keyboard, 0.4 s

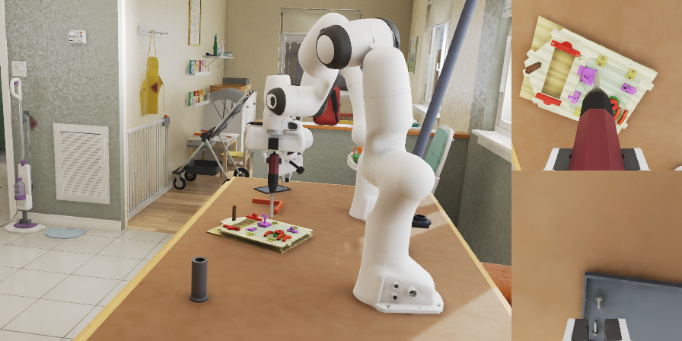R 162 544 2291, 7 99 7, -73 10 -68, 12. L 77 332 1688, 0 100 2, 99 0 -16, 34. Camera 590, 1 22 98, 100 -4 0

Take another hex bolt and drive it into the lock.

R> f18 w1 q1 L> a1 f8 s1 x34
